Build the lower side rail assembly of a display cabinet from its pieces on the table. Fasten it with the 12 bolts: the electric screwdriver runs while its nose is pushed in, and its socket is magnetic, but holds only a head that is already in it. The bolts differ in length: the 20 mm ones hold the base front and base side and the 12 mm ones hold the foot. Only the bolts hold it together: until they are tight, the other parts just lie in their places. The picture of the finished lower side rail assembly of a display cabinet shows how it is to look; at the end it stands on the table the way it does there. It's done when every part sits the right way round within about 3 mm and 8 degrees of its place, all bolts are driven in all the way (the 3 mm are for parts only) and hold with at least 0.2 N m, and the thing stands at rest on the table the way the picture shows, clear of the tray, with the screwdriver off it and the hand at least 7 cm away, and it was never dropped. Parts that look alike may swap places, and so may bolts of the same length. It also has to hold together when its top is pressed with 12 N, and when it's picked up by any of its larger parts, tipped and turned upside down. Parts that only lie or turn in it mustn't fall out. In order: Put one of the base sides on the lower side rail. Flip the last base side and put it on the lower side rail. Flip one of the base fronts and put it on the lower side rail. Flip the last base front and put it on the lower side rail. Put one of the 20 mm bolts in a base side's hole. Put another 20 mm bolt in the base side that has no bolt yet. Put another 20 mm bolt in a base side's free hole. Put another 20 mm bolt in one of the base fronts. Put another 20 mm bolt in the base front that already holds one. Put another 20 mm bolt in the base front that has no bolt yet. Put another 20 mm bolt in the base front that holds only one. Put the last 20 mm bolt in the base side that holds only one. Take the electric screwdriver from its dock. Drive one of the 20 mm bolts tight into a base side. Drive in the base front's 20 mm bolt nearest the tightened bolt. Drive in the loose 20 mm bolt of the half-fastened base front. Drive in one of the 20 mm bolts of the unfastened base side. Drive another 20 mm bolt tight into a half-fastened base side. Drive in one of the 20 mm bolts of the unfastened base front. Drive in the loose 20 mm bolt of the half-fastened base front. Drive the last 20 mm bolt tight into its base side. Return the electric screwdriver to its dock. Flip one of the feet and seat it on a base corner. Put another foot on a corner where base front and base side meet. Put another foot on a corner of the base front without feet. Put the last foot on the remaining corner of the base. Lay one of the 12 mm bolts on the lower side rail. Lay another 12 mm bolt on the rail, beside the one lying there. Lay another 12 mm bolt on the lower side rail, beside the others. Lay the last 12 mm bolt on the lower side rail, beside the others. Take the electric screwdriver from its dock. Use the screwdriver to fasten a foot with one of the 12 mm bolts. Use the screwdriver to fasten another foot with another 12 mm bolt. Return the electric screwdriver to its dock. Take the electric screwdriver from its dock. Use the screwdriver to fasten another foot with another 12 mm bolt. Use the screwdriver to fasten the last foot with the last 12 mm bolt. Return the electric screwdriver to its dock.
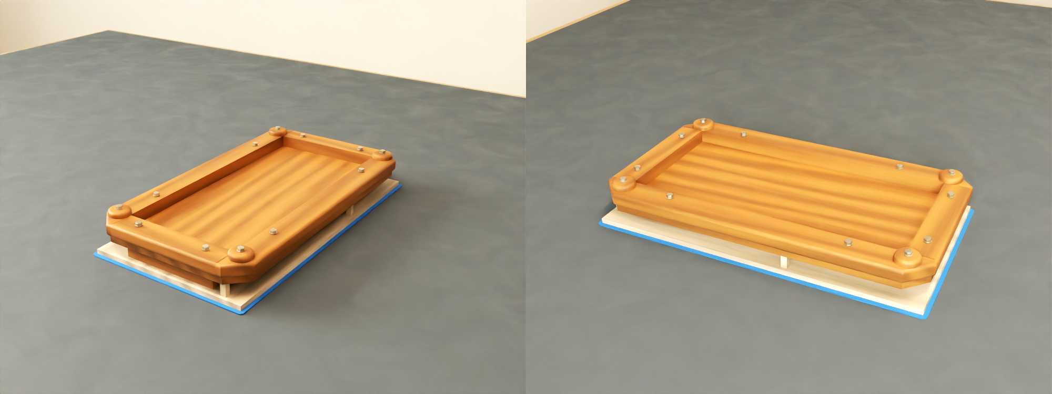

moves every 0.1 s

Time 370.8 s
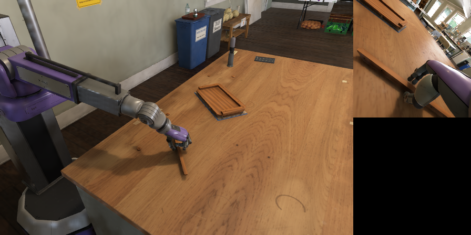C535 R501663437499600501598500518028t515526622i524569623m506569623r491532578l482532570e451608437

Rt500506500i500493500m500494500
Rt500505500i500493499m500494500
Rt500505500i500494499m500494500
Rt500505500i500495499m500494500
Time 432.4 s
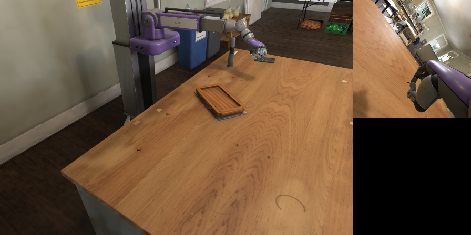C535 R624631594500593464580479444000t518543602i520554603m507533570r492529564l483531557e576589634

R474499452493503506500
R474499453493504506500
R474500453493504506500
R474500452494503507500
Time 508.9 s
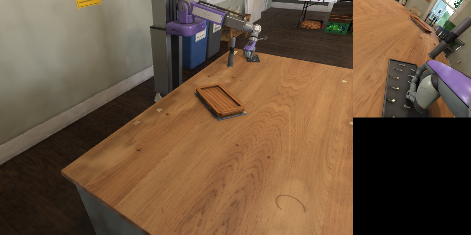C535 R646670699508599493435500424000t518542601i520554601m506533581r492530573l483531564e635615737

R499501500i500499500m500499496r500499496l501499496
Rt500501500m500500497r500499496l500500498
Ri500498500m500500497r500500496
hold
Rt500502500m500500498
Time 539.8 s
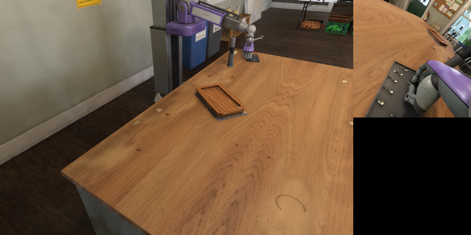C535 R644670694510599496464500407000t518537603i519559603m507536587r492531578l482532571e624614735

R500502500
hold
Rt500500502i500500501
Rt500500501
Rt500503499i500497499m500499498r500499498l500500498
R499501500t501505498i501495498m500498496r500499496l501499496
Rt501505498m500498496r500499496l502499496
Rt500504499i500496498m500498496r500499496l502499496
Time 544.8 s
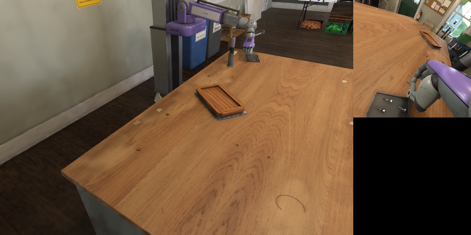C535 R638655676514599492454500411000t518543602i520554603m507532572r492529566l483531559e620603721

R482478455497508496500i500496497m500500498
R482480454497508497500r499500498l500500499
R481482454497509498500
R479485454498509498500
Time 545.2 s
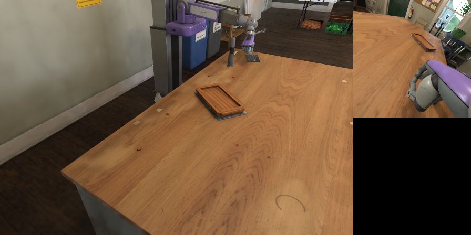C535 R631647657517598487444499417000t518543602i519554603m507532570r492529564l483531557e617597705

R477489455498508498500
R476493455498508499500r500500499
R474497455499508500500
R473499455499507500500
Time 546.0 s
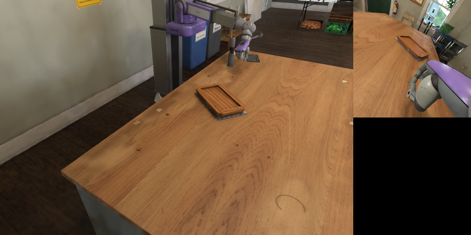C535 R610644620514598483431497428000t518543602i519554603m507532570r492529564l483531557e605595672

R467498459501490508500
R466499461502487510500
R465499462502485511500
R464499462502483512500
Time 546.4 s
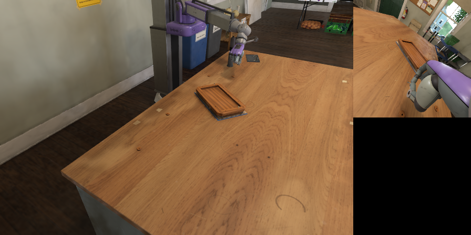C535 R598644605505599487442493419000t518543602i519554603m507532570r492529564l483531557e594595657

R462499464501483513500
R461500466501483514500
R460500469501482515500
R460499470501482515500
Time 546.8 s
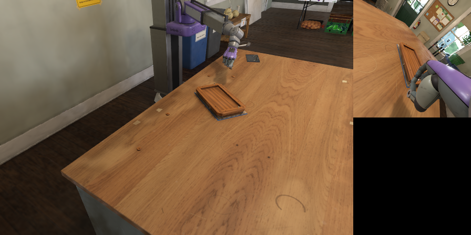C535 R579644589487599489469486406000t518543602i519554603m507532570r492529564l483531557e582596645

R459500471502481516500
R458502472502481518500
R456506474502480519500
R456509476502480520500
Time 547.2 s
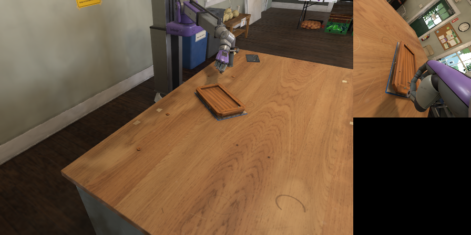C535 R562645577467593486499485401000t518543602i519554603m507532570r492529564l483531557e568599635

R456511478503479521500
R456512480503479522500
R458511482502480521500
R462509484502482520500
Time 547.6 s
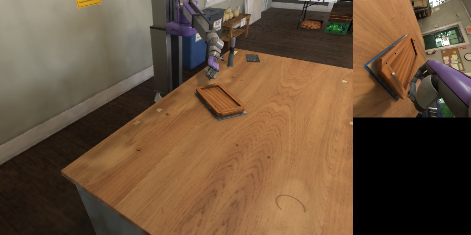C535 R543650567445580477531494405000t518543602i519554603m507532570r492529564l483531557e554606629

R474511490501487515500
R485513495501493509500
R494510499500497503500
hold
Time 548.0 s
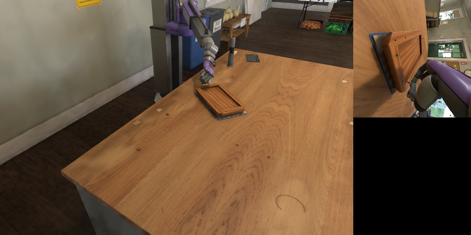C535 R535654564437572471543501410000t518543602i520554603m507532570r492529564l483531557e548611627

hold
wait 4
Rt501505497
hold
hold
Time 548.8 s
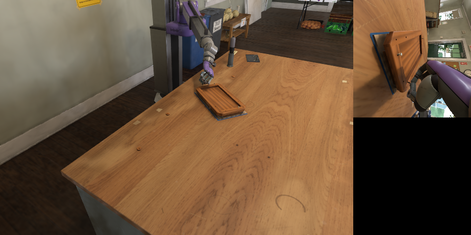C535 R535655564437572470543500410000t518543602i520554603m507532570r492529564l483531557e548612627

hold
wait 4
Ri501497498
hold
hold
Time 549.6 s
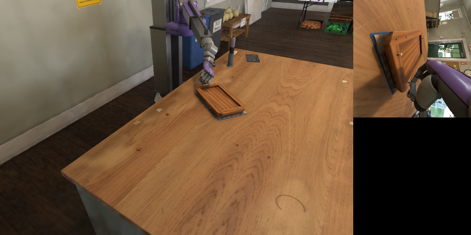C535 R535655564437572470543500410000t518544603i520554603m507532570r492529564l483531557e548612627

hold
hold
hold
hold
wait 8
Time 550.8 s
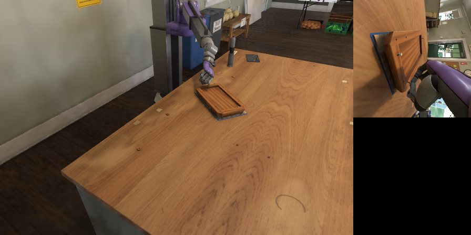C535 R535655564437572470543500410000t518544602i520554603m507532570r492529564l483531557e548612627

R500499501500500501500t500503498i500496497
R501499501497500506500t500502499i500497498
R502500501495500511500t500501499m500500501r500501500l501500502
R502501502493500514500i500498499m500500503r500501501l501500503
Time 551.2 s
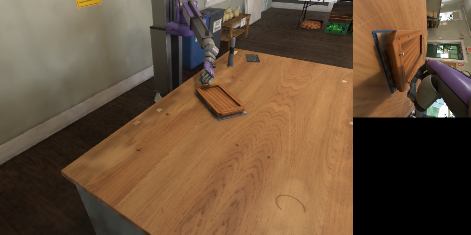C535 R535655564432566468543501410000t518544603i520554603m507532570r492529564l483531557e550614628

R502500502492500515500t500501500m500500504r500501502l501500504
R502501502492500515500t500501500m500501504r500500502
R502501501493500515500i500499499m500501504r499500502l500500503
R502502501494500512500m500501504r499500502l500500503
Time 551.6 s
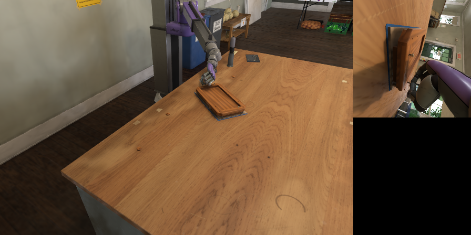C535 R535655564420547462543500410000t518543603i520554603m507533575r492529567l483531560e556622631

R501503501496500508500l500501503
R500502501m500500502r500500501
Rm500500502r500500501l500501502
Rt500499500
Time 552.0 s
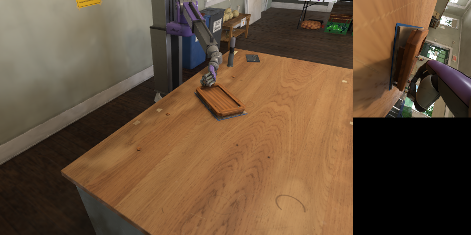C535 R535656564417540461543500410000t518544603i520554603m507533578r492529570l483531563e558626632

Rl501500502
hold
Rt500501500
hold
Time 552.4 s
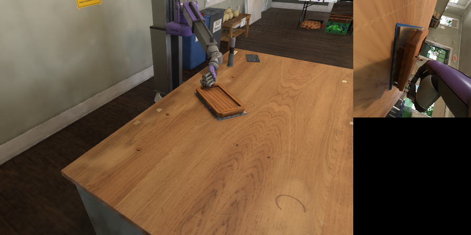C535 R535656564417540461543500410000t518542603i520554602m507533579r492529571l483531564e558626632

Rt500501500l500500501
R500499501
R501500501
Rm500501501
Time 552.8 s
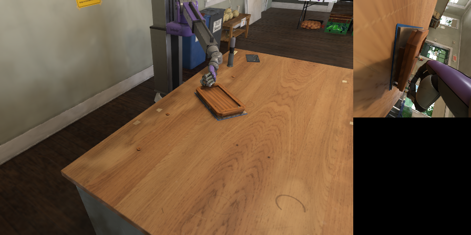C535 R536656564417540461543500410000t518543603i520554602m507533579r492529571l483531564e558626632

R500500501
R500501501
hold
hold
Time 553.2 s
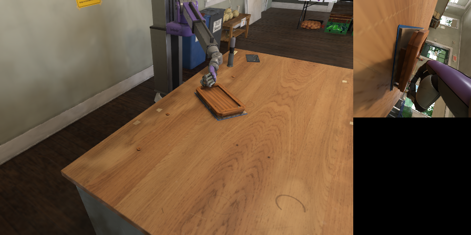C535 R536657564417540461543500410000t518543603i520554602m507534580r492529571l483531564e558626632

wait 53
R499500501r500501500
Ri500499500r500501500
R500500500t500499500i500501500r500500499l500500499
Rr500499500l500500499
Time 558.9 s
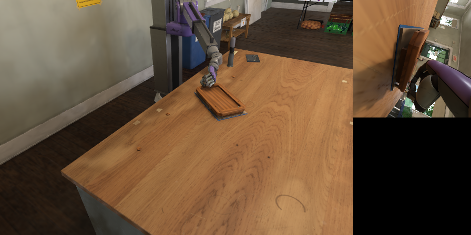C535 R536657564417540461543500410000t518543603i520554603m507534580r492530571l483531564e558627632

Rt500498500
Rt500495501i499504501m500501503r500500503l500500503
Rm499501505r500501505l500501505
Rm499502505r500502505l500501506
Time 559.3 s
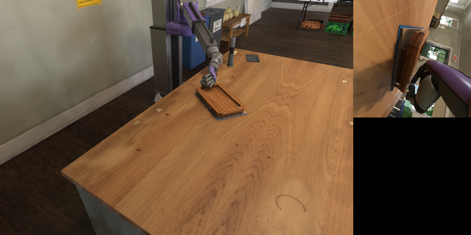C535 R536657564417540461543500410000t518538604i519558603m507535583r492530575l482531567e558627632

Rm499501504r500501504
R500498501t500496500i500503501
Rr500500501
hold
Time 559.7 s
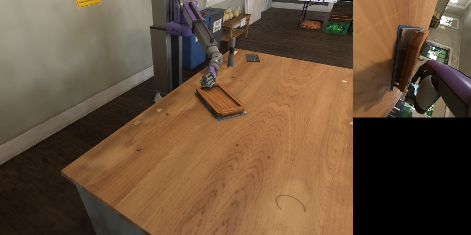C535 R536657564417540461543500410000t518535604i519561604m506536586r492531578l482532570e558627632

R500499501
R501498501l500501501
R501497502
R503495502
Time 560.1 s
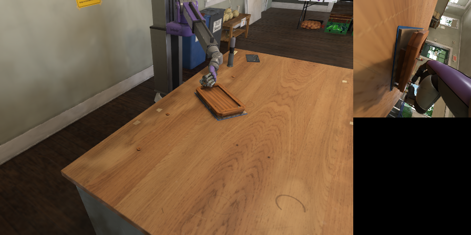C535 R536656564417540461543500410000t518534604i519561604m506536586r492531578l482533571e559626632

R505492503t500501500i500499500
R507484504t500502499i500498499
R508475505499499500500m501499497r500500497l500499497
R519469509498498498500t500502499i500498499m501499496r500499496
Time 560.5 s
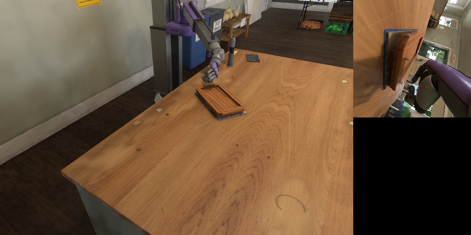C535 R539649566418540460544500410000t518536603i519560604m506535585r492531576l482532569e561621634

R531469515497498495500m500499496r500499496l501499496
R538470518495501489500t500500501i500500501m500501503r500501502l500500502
R540471519493505483500i500501501r500501503
R541472520493508479500m500501503
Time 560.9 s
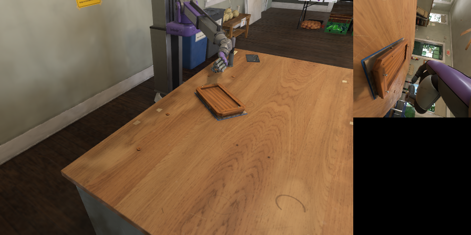C535 R555638573425552459540485409000t518536604i519559604m507536586r492531577l482532570e570610641

R542474521493508478500m500501501
R542479523494508478500
R543486526495509477500
R542493528497509478500
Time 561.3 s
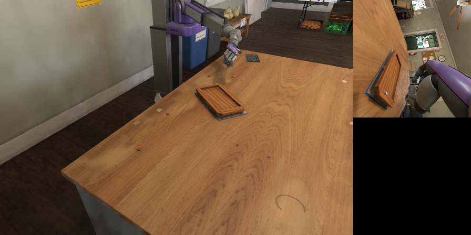C535 R574631583440571462520468408000t518536604i519560604m507536587r492531577l482532570e583601649

R542497530498508479500
R540498532499508480500
R539497534499508480500
R536497535499507481500
